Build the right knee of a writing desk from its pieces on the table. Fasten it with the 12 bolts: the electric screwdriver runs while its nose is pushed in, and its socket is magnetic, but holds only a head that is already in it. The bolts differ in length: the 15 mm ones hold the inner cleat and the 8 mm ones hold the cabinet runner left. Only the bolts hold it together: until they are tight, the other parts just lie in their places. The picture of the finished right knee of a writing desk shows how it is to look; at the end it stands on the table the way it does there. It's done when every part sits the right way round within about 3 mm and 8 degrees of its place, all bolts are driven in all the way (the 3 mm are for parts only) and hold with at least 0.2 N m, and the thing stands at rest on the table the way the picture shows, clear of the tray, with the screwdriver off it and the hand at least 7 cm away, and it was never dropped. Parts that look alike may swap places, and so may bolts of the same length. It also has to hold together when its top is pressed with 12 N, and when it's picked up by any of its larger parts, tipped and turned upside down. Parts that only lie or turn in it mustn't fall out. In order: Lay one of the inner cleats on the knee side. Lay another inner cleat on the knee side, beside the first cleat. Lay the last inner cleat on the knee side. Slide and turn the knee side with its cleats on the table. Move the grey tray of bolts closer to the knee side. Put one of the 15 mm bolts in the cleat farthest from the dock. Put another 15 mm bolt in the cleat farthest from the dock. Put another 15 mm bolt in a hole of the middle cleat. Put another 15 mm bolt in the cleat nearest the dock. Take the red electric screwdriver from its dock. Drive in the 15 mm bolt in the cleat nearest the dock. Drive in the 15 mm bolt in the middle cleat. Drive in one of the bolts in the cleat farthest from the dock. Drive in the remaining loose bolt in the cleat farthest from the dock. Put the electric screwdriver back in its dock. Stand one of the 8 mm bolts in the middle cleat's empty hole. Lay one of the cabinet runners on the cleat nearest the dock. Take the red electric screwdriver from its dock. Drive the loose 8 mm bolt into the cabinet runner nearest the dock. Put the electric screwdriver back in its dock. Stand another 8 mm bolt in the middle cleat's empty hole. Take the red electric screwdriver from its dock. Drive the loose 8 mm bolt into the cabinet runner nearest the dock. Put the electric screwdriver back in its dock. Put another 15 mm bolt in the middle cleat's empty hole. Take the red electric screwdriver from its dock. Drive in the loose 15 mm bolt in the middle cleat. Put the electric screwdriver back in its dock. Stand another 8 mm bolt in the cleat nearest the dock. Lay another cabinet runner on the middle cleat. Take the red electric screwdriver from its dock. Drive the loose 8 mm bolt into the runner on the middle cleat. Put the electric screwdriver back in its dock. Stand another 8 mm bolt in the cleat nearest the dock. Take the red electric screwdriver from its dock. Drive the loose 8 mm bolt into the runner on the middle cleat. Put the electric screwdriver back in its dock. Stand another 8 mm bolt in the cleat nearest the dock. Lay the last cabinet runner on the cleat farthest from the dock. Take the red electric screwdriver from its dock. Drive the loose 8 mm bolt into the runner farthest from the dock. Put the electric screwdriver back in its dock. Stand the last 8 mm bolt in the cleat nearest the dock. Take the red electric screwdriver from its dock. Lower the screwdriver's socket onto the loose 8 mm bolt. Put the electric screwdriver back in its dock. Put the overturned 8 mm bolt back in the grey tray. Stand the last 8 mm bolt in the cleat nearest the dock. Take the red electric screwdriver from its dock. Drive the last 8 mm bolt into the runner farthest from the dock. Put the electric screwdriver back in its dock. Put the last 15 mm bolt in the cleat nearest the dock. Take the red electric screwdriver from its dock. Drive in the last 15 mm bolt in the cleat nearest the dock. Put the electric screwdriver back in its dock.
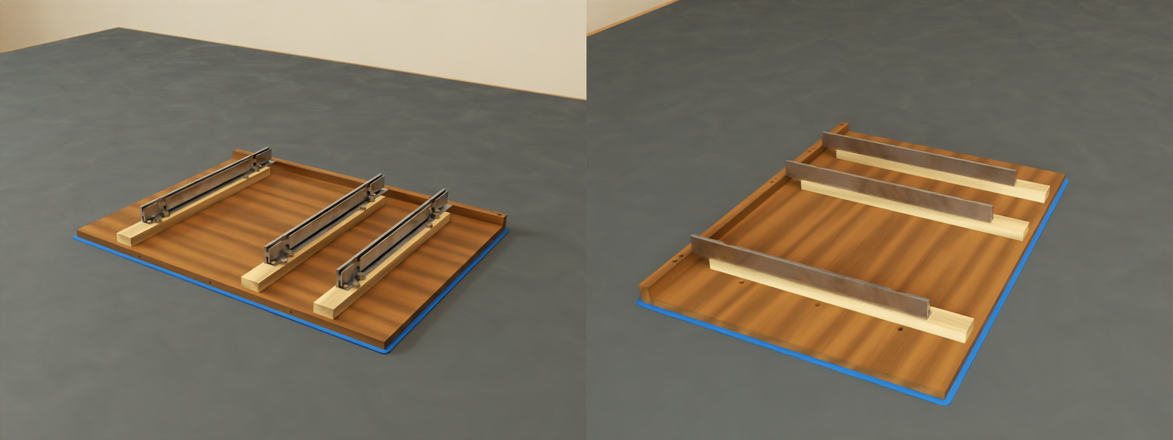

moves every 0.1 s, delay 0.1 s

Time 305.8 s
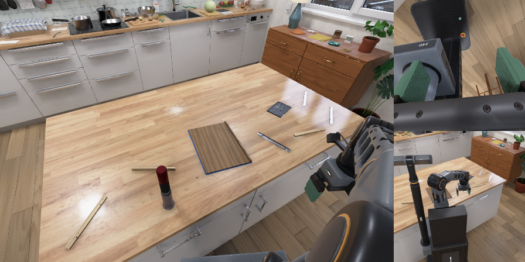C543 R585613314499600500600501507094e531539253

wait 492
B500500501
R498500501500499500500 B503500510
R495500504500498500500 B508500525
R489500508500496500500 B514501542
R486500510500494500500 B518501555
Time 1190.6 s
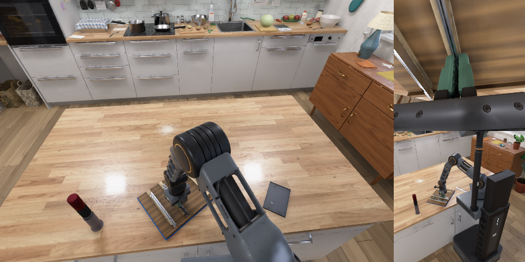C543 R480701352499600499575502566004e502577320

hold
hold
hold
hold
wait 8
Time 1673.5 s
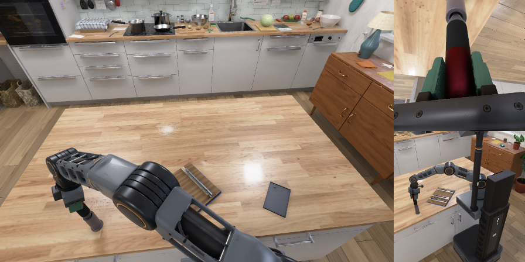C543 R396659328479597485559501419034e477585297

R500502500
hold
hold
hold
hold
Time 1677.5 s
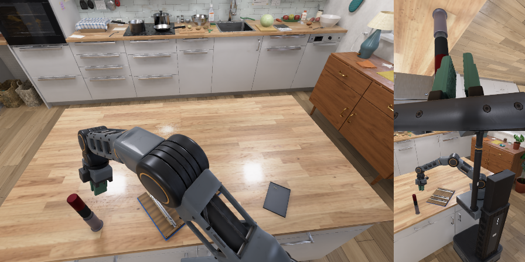C543 R421646335484595472574493433010e491568301

R551508512493485498500
R550509512493484498500
R550509512492483499500
R550511512492483499500
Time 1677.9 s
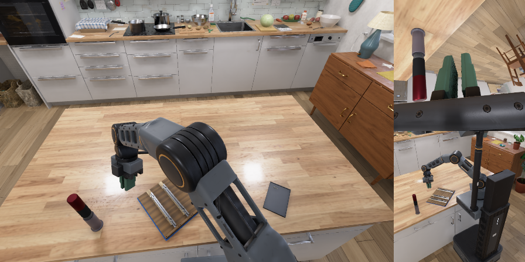C543 R443650341493591459587486452009e498566306

R551513512492483498500
R552514513492483498500
R552513514492482498500
R551512513492481498500
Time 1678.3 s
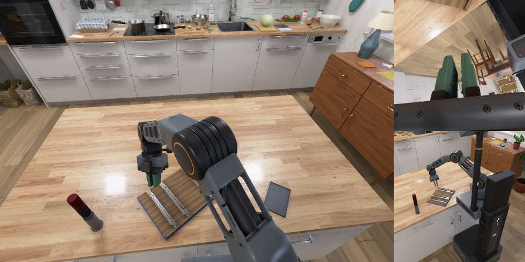C543 R462654345504586450595481474009e504568313

R550513512491481498500
R550514511491482498500
R551515509491481498500
R551514509492481499500
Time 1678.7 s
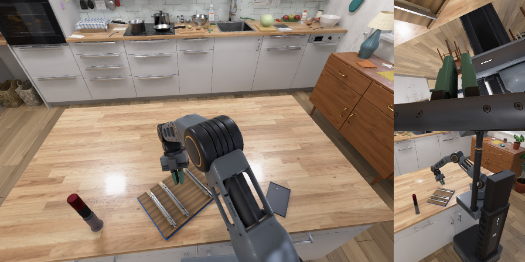C543 R487660351522578441597478507009e509572320

R551515513492481498500
R551516515492481498500
R547517514492482498500
R546517512492482498500
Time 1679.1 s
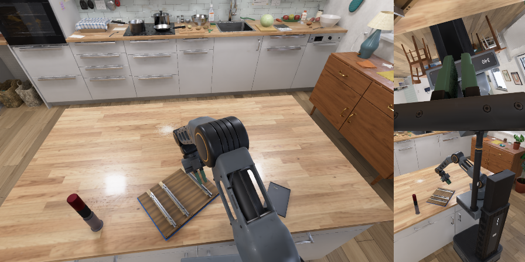C543 R509667356539570440591480536009e514577326

R547519513492482499500
R547519516492483499500
R547518517493483498500
R548519518493483498500
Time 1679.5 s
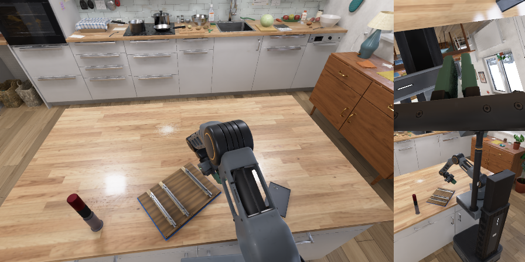C543 R529674362555562444578485560009e519584331

R548520517494484499500
R548520516494485499500
R548521514494486499500
R546521513495487499500
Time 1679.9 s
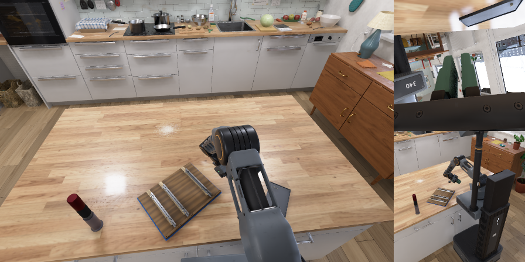C543 R550682369568556452562492578009e526592336

R546520513496487499500
R546520513496488499500
R544521515496490499500
R536518513498493499500
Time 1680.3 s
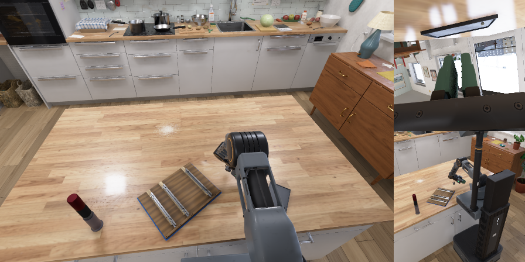C543 R570691374576552460547498588009e535600340

R525513509499496499500
R514507505500497500500
R506503502
hold
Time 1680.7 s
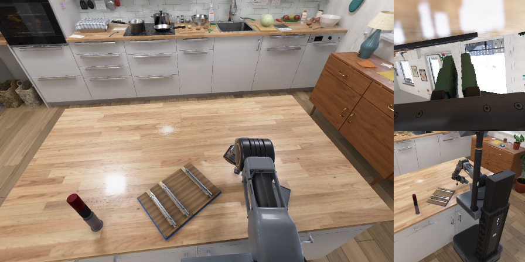C543 R582697377579550464541501591009e541607341

hold
hold
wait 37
R504501499
R511503497
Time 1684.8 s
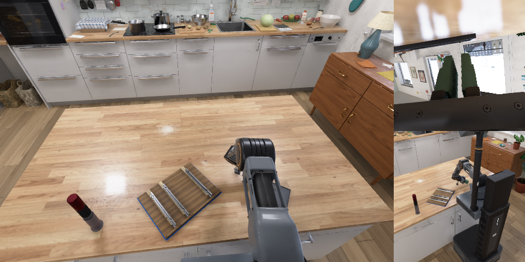C543 R582697378579550465541500591009e541607341

R519505493
R524505490500501500500
R523505489
R517506491
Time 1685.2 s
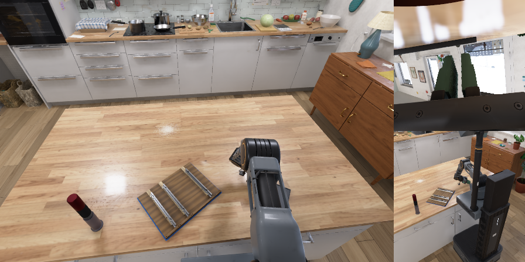C543 R589699375579550464541501591009e546607341

R511506495
R505506499
R502505500
R500503500
